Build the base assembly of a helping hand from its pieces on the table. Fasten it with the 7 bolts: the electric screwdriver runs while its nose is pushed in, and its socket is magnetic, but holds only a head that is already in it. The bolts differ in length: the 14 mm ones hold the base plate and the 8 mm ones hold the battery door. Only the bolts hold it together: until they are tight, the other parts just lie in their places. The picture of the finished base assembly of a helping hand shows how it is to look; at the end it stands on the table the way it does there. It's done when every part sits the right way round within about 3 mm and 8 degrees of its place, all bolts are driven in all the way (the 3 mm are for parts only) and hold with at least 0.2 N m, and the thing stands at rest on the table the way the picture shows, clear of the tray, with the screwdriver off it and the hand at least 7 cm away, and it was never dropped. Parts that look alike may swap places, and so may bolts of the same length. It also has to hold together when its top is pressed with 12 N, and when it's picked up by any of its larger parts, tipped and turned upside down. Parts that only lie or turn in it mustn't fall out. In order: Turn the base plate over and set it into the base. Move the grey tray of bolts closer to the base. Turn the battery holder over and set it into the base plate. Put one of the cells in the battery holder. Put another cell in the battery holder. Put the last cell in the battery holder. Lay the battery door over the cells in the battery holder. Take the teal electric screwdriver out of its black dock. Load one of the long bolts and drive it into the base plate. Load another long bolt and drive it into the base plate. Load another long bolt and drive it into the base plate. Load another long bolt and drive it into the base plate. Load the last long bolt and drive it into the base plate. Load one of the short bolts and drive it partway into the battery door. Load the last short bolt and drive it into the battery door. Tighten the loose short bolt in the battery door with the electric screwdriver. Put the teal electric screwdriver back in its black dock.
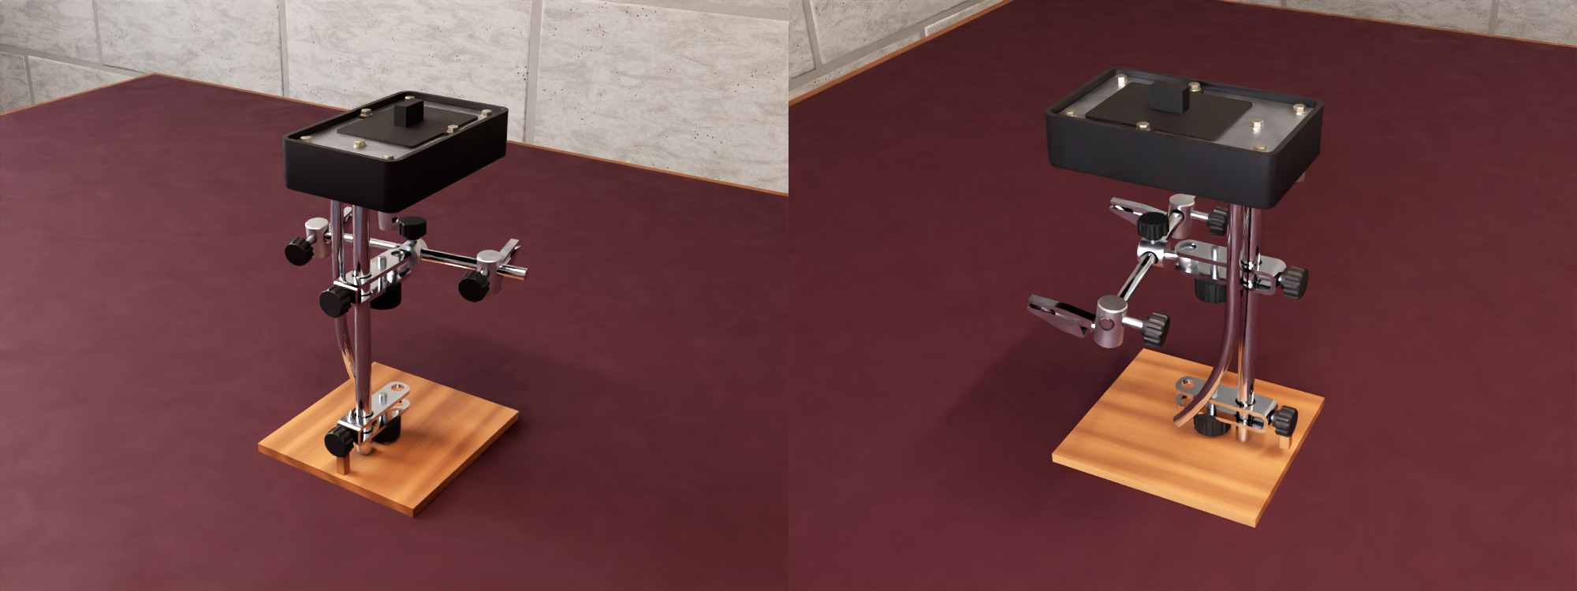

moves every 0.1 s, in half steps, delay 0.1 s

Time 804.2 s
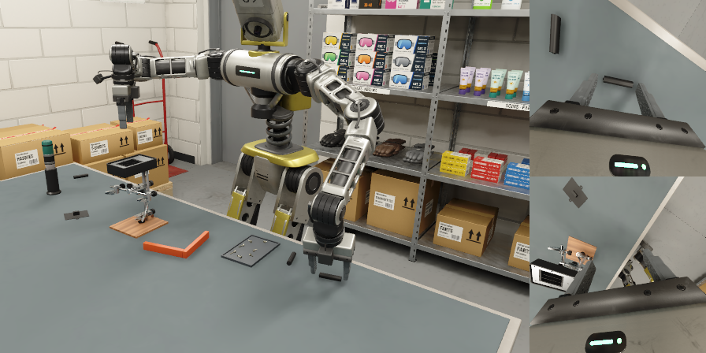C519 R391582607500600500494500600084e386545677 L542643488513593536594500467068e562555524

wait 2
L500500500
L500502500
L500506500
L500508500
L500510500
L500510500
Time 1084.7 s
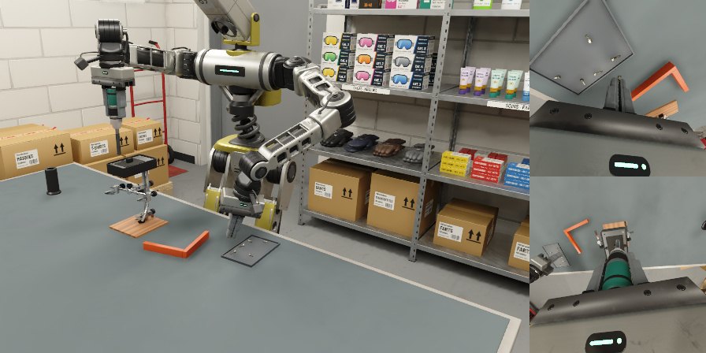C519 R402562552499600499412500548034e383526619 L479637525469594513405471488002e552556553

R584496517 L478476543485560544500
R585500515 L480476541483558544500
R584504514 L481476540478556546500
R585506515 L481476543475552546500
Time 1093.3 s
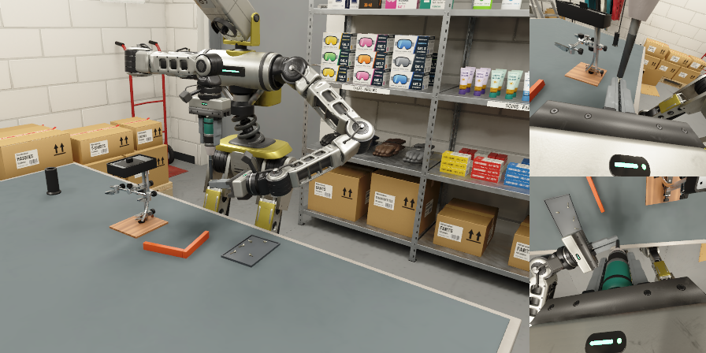C519 R463584562500600500412500548034e405531605 L462614562410518540540500591002e570579575

R504498501
R502498504
hold
R497500503
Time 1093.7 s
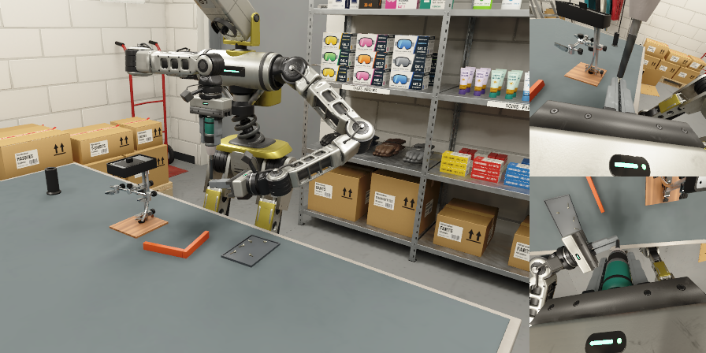C519 R463583563499600499412499548034e405531605 L462614563410518540541500591002e570579575

R497500500 L500498500
R496500499
R497500497 L500498500
R499502499
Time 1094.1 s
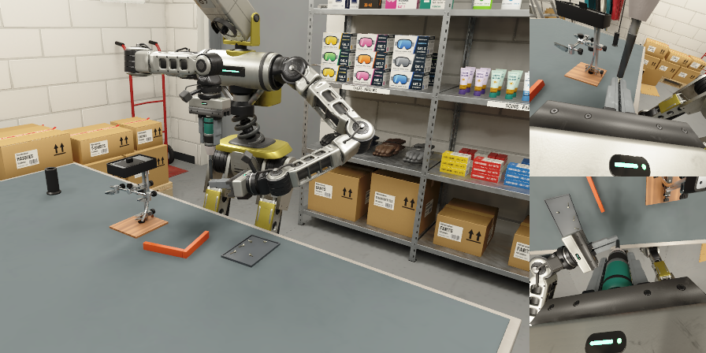C519 R463583563500600499412500547034e404531605 L462614563410518540541500591002e570579575

R501506499
R503512500
R500516500
R500514500
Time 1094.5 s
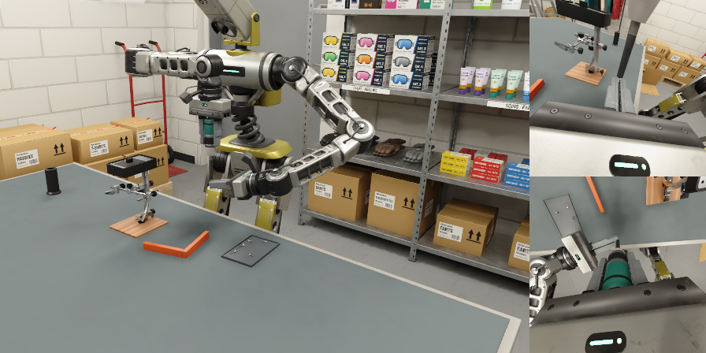C519 R463585562499600500412500548034e405532605 L462614563410518540540500591002e570579575

hold
L499494501503500508500
L499494501505500513500
L499494501507500515500
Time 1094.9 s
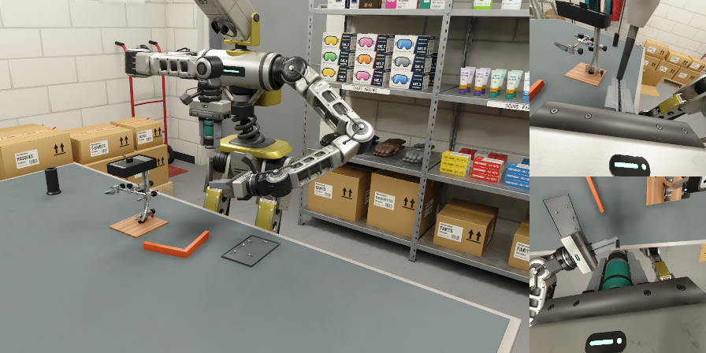C519 R463585562499600500412500547034e405532605 L462614563410515540540500591002e570579575

L499496501507500515500
L499496501507500518500
L499496501507500518500
hold
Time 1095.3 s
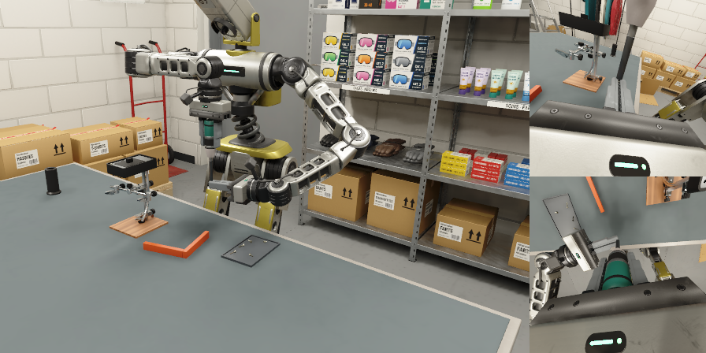C519 R463585562499600500412500547034e405532605 L462614563409503541541500591002e568584577

L499496501
R500502500
R500498500
R500494500
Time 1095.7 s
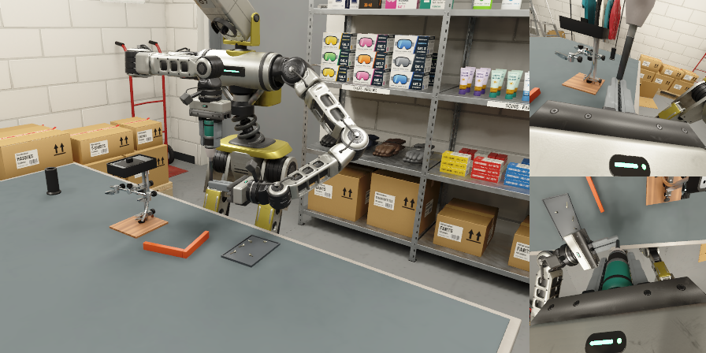C519 R463585562499600500412500547034e405532605 L462614563409501541541500591002e567585578

R500492500
R500494500
R500496500
hold
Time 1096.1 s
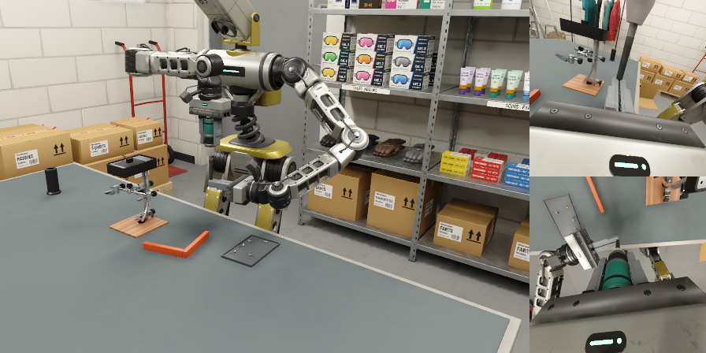C519 R463584562499600500412500548034e405531605 L462613563409500541541500591001e567585578

hold
hold
hold
hold
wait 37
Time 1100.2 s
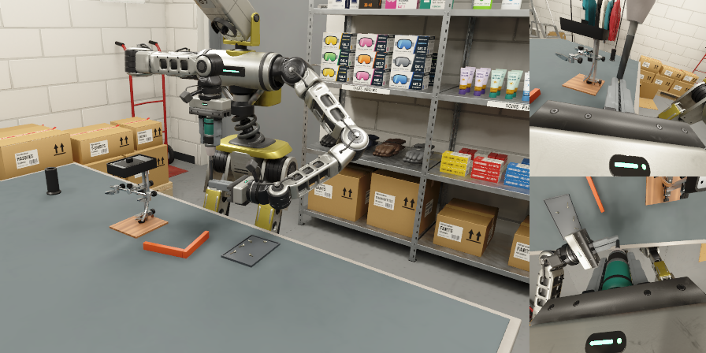C519 R463584562500600500412500548034e405531605 L462614563409500540540500591001e567586578

hold
L500500500500500500515
L500500500500500500509
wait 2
L501500499
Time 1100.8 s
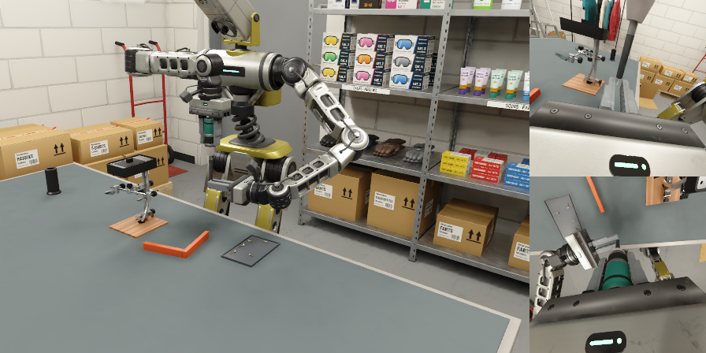C519 R463584562499600499412500548034e405531605 L462614563409500540540500591010e567586578

L506500497
R500496500 L514500494
R500488500 L524502487496500499500
R497478500 L528506480487500496503
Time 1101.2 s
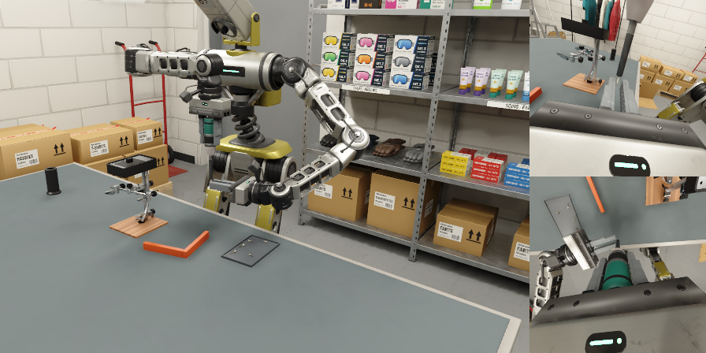C519 R463583562499600499412500548034e405531605 L464614562409500541541500591010e568585578

R487468502 L528512471473502491500
R472462501 L522516466457506487497
R453458500 L515522459443510481500
R435460498 L510526455435514479500
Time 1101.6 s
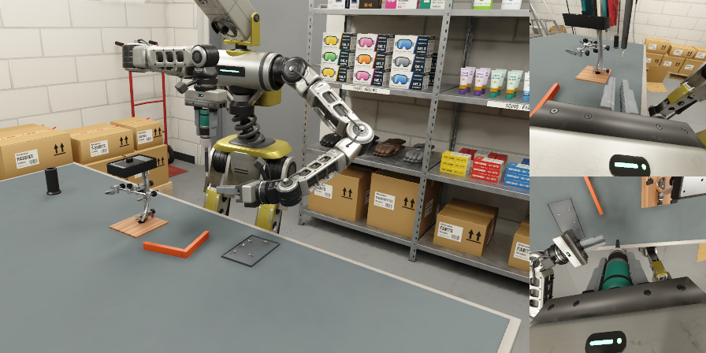C519 R459577562499600499412500548034e403528606 L469617555410517541544519588009e570581576

R424462499 L509526453432518476500
R417464500 L512528453432522476500
R415464499 L513526452433528474500
R415466499 L512526450437532473500
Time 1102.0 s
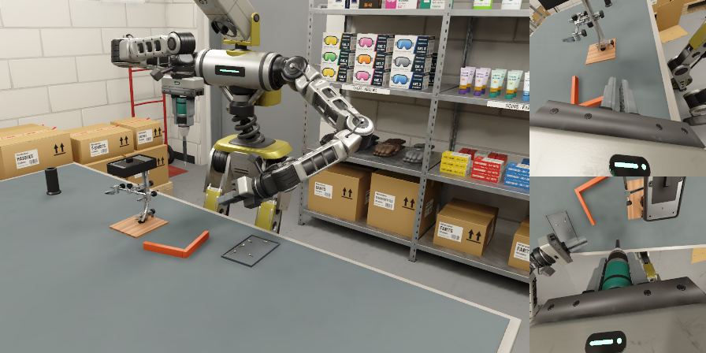C519 R442569562500600499412500547034e393525612 L472623545422551536561549563009e569575570

R418466499 L512526450441536471500e471476467
R424468499 L515526450443540470500
R435476498 L516522449446544470500
R448490500 L517522450451546467500
